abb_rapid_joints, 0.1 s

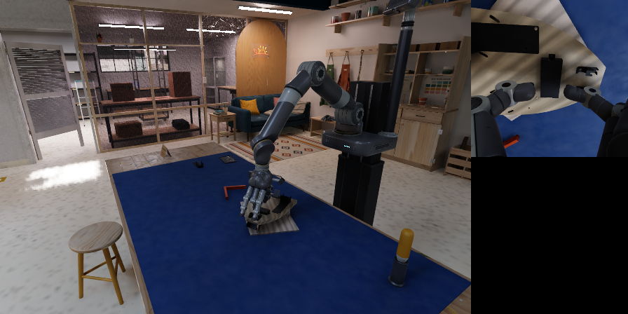R joints -5 51 1 90 -13 46 -32, 660 52 98, -1 -1 -100, 89 45 -1, 38, tips 0 -32 157, 30 118 162, 0 30 160, -30 117 163. Torso joints 819. Base. Camera 1268 894 690, -46 -82 -33, -87 50 -2
MoveAbsJ [-4.6,51.5,0.7,89.6,-13.3,46.0,-32.4], vmax, fine, tool0;
g_MoveTo 38.4;
Set_thumb [0.0,-31.5,157.3];
Set_index [30.3,118.2,162.3];
Set_middle [0.0,30.1,159.8];
Set_ring [-30.3,116.9,163.1];
Set_torso [819.3];
Set_base [0.0,0.0,0.0];

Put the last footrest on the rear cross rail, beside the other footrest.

MoveAbsJ [-4.7,49.6,0.6,89.7,-13.9,48.3,-33.0], vmax, fine, tool0;
g_MoveTo 37.9;
Set_thumb [0.0,-31.6,157.4];
Set_index [30.3,123.6,158.3];
Set_middle [0.0,29.8,159.6];
Set_ring [-30.3,123.6,157.8];
Set_base [0.2,0.0,0.0];
